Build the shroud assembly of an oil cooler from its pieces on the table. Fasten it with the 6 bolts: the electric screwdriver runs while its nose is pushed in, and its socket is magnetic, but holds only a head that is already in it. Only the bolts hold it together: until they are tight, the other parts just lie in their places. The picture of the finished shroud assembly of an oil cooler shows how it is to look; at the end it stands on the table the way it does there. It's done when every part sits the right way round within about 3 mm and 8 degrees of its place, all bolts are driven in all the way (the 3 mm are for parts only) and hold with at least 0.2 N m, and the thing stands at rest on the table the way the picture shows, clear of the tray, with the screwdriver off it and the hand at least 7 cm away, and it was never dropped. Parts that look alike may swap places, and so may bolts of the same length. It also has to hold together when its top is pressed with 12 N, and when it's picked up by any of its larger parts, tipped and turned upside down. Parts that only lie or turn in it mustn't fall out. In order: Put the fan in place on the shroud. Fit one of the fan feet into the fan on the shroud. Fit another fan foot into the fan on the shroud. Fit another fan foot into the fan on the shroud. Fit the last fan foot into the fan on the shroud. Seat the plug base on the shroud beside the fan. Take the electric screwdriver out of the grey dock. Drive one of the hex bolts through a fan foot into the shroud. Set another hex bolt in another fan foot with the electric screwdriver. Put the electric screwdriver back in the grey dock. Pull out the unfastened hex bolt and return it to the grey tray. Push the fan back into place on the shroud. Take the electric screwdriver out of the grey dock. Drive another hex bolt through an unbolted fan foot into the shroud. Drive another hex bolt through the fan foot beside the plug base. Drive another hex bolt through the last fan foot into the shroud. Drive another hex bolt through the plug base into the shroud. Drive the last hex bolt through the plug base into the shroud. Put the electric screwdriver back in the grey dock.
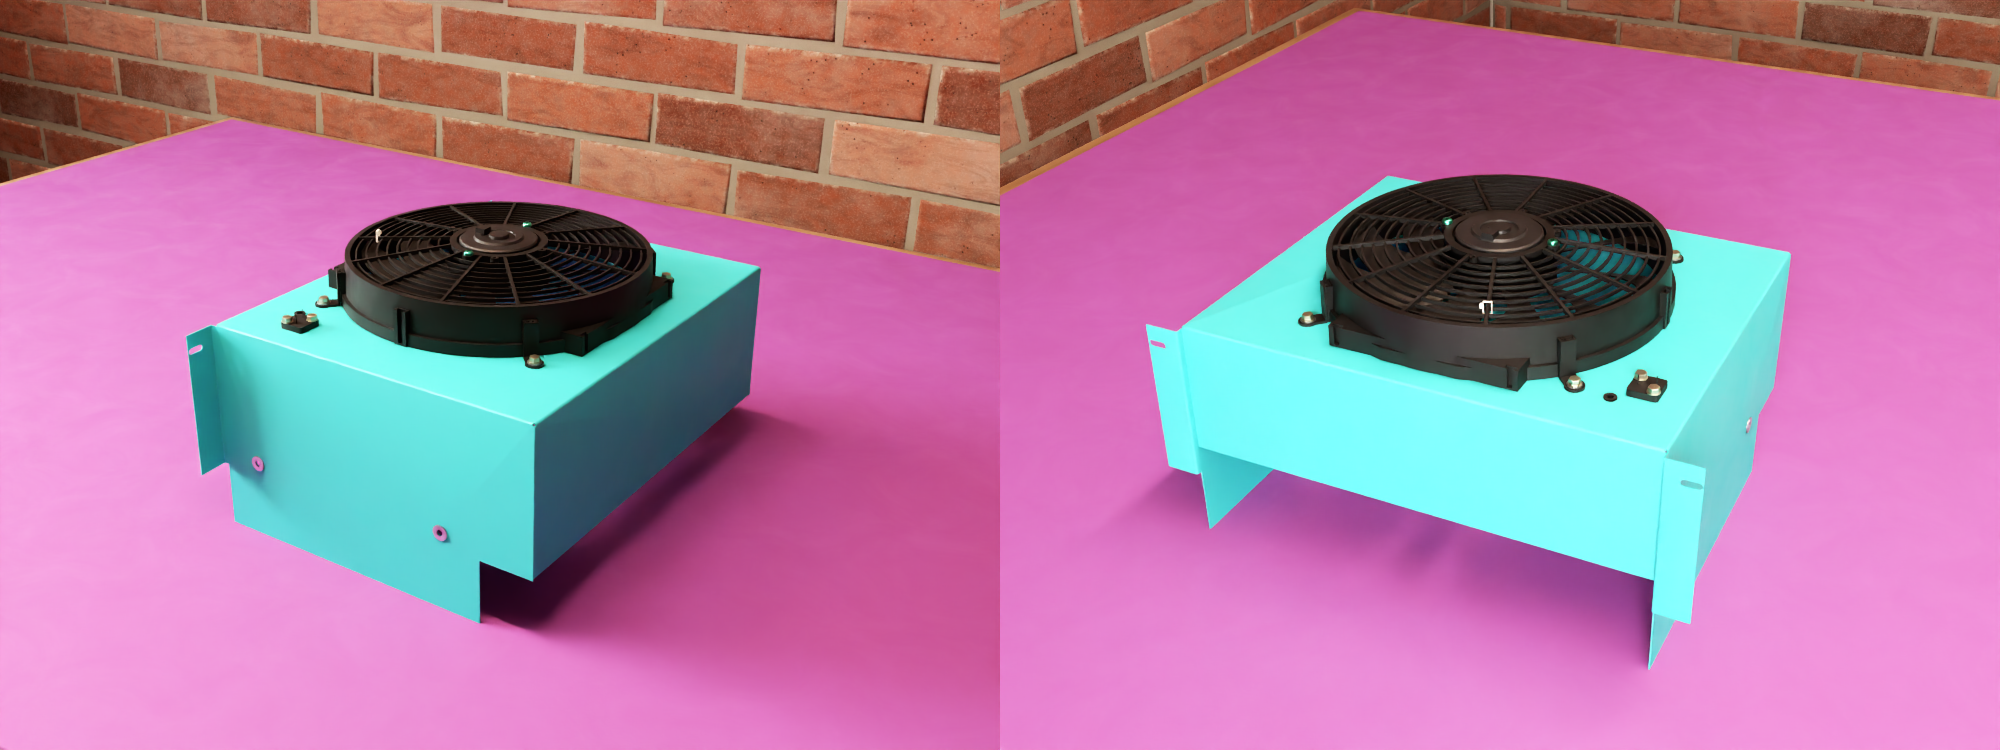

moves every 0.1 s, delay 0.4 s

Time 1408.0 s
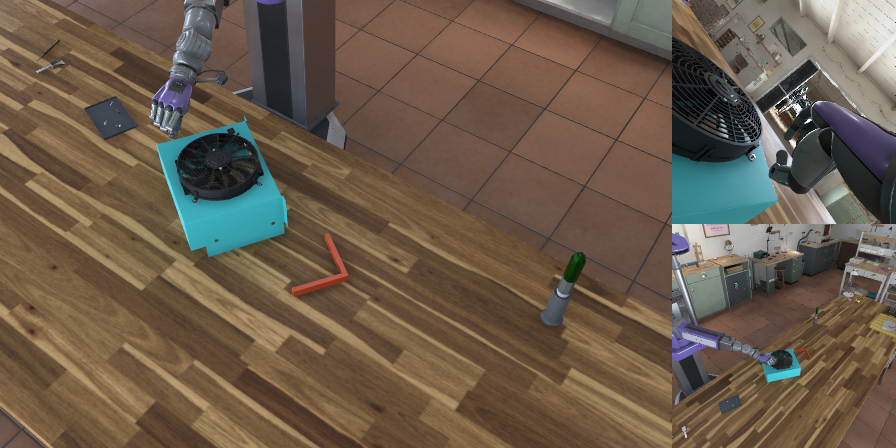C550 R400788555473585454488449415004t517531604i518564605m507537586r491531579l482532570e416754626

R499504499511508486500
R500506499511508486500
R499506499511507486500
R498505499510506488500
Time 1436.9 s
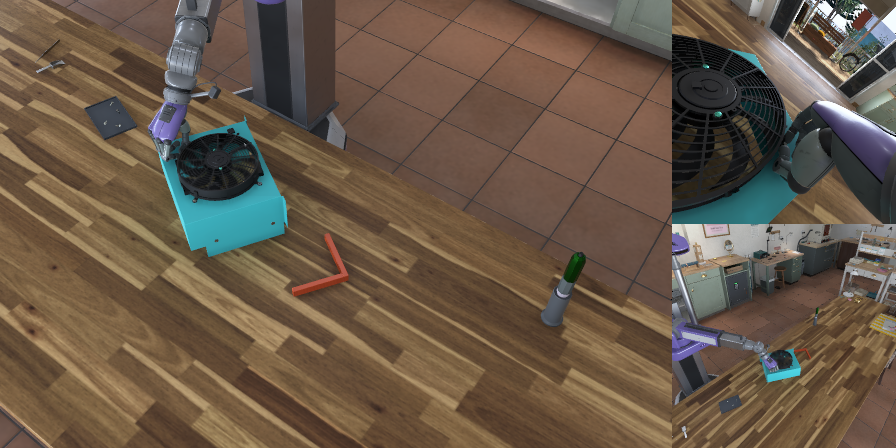C550 R403802553508600495448500415000t517538603i519558604m506536587r491531578l482532570e413750606

Rm500498496r500499496l502500496
Ri501495497m500499496r500499496l501500496
Rt501506497m500499496r500499496l500499496
Rm500499496r500499496l500499496
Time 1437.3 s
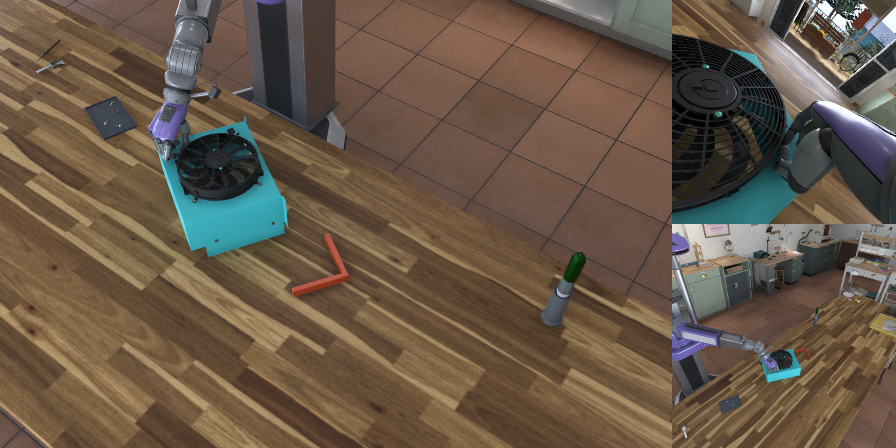C550 R403802553508600495448500415000t517539603i520557603m506534582r492530575l483531566e413750606

Rm501499496r500499496l500500497
Rm501499496r500499496
Rm500500496r500500496l500501498
Rm500500497
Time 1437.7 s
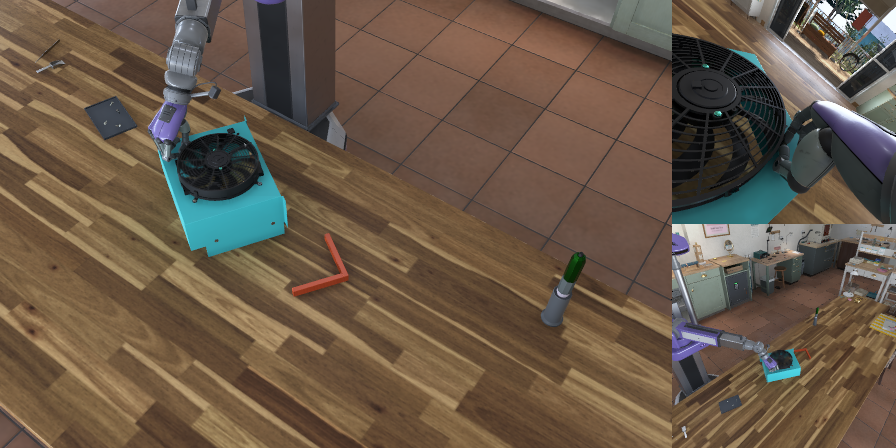C550 R403802553508600495448500415000t518539603i520557603m506533577r492529570l483531560e413750606

Rm500500497r500500497
Rr500501497
hold
Rm500501499
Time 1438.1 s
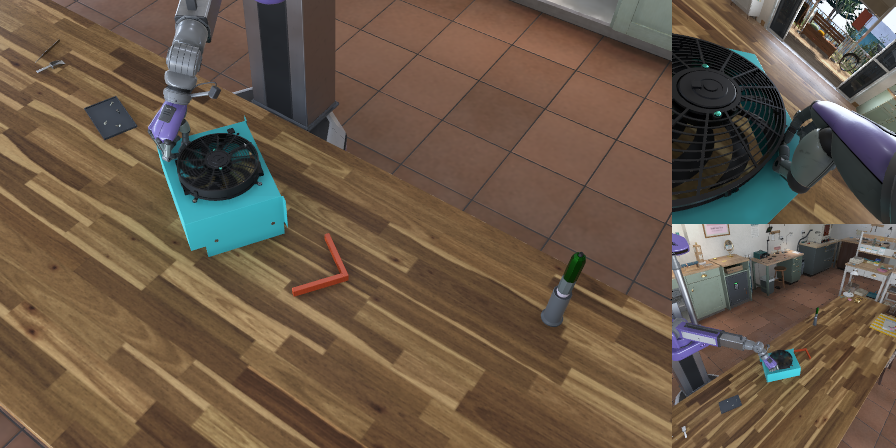C550 R403802553508600495448500415000t518539603i520557603m507532571r492528565l483531556e413750606

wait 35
R499498501
hold
Ri500494497
hold
hold
hold
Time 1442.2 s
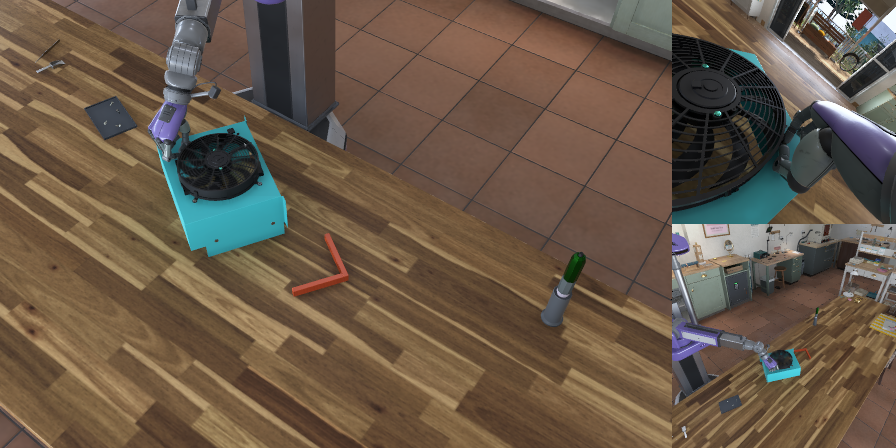C550 R403802553508600495448500415000t518539604i520557603m507533570r492529564l483531556e413750606

hold
hold
hold
R499498501
hold
Rt501507496
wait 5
R499497501
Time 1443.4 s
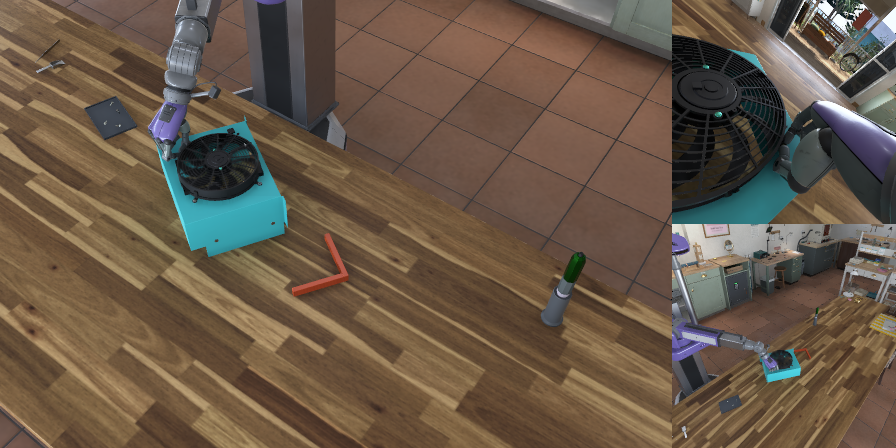C550 R403802553508600495448500415000t517539604i519556604m507533570r492529564l483531556e413749606

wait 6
R498497501
hold
R499496501
hold
hold
hold
hold
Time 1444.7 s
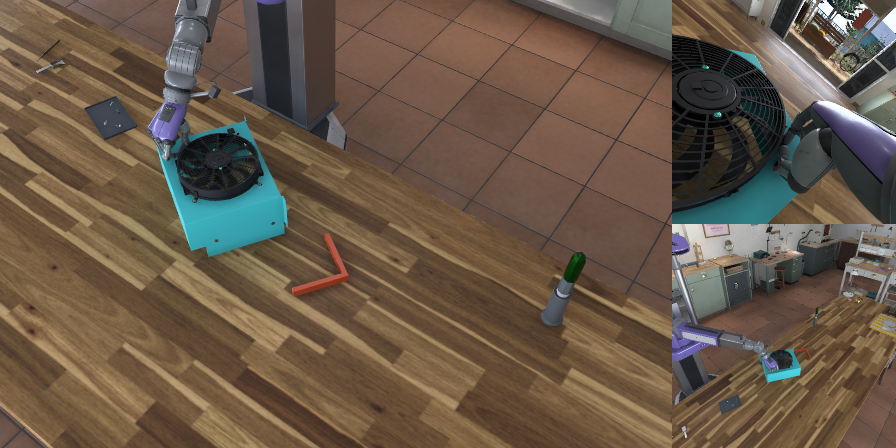C550 R403801553508600495448500415000t517539604i519556604m507533570r492529564l483531556e413749606

hold
hold
R499496501
hold
Rt501508496i501494496
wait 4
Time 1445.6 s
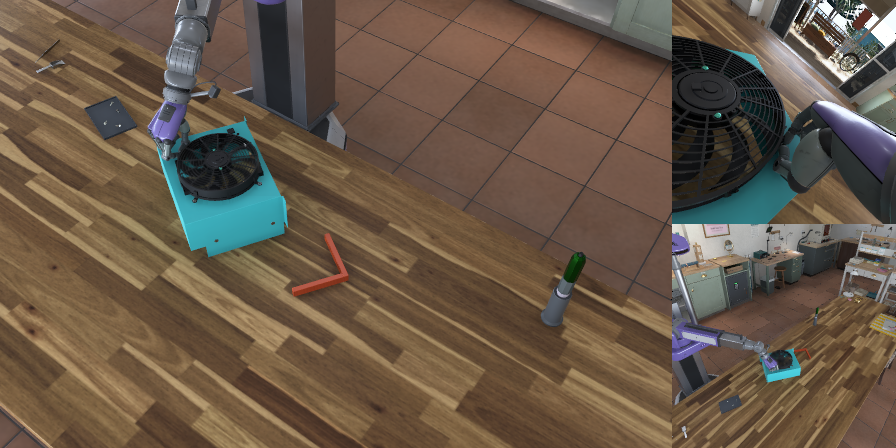C550 R403801553508600495448500415000t517539604i519556604m507533570r492529564l483531556e413749606

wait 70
R499496501500502500500
R500496502500505500500
R500496502500508500500
R500496502500510500500
hold
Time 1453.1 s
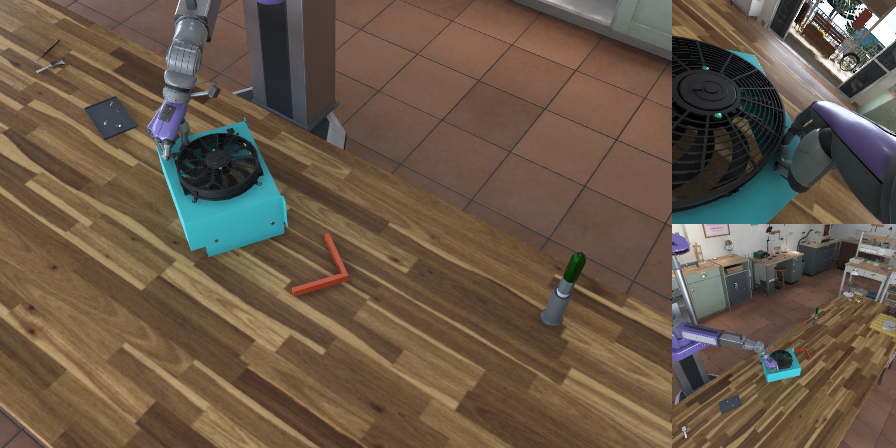C550 R403801553508600495447500415000t517539605i519556604m507533570r492529564l483531556e413749606

R500496501500499500500
R500496501500492500500
R499496501499488500500
R500496501499490500500
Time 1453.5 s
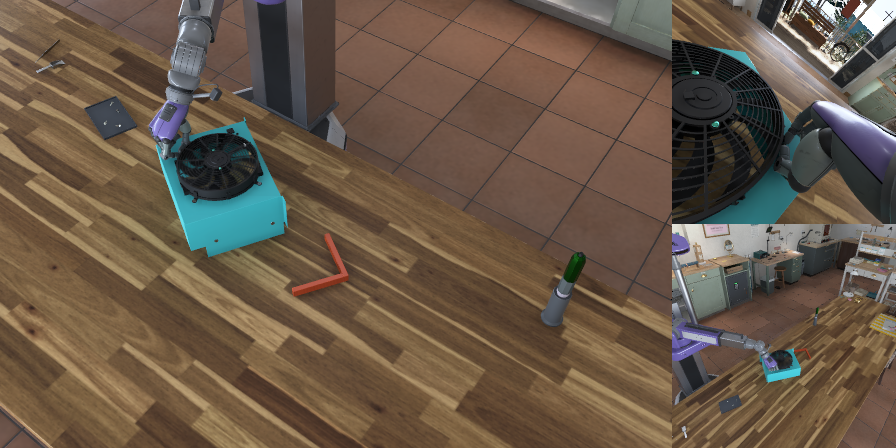C550 R403801553508600494438500422000t516540605i519557605m507533570r492529564l483531556e416749605

R500497502500496500500
R500497502500503500500
R500497501500507500500
R500497501499509500500i502492494
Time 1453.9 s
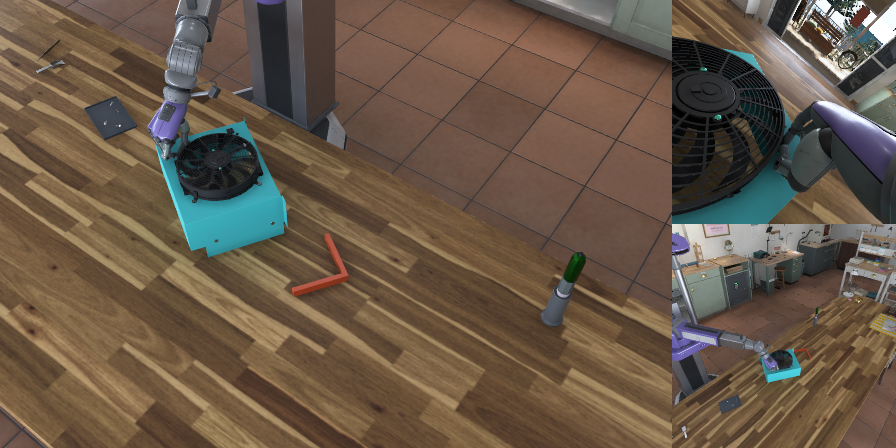C550 R403801553508600495449500414000t517540604i519557605m507533570r492529564l483531556e413749606

R500497502499510500500
hold
R500497501500499500500
R500497501500492500500
